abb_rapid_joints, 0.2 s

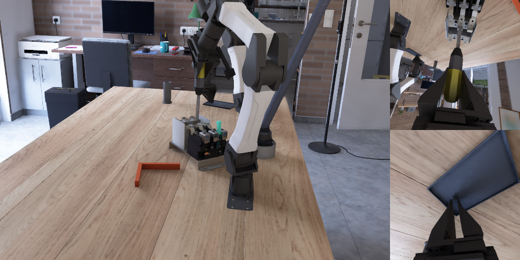R joints -53 21 104 55 90 -97, 237 -613 778, 1 -1 -100, -69 73 -1, 12. L joints 56 -18 87 71 91 1, 212 77 1046, 37 -53 -76, 82 58 0, 30. Camera 65 1336 1302, 12 -94 -33, -99 -14 3
T_ROB_R: MoveAbsJ [-53.5,20.8,103.8,54.8,90.1,-97.0], vmax, fine, tool0;
T_ROB_R: g_MoveTo 11.6;
T_ROB_L: MoveAbsJ [56.3,-17.8,86.6,71.0,91.1,1.1], vmax, fine, tool0;
T_ROB_L: g_MoveTo 30.1;

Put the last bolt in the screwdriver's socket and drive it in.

T_ROB_R: MoveAbsJ [-53.5,20.9,104.4,54.2,90.1,-97.0], vmax, fine, tool0;
T_ROB_L: g_MoveTo 20.1;
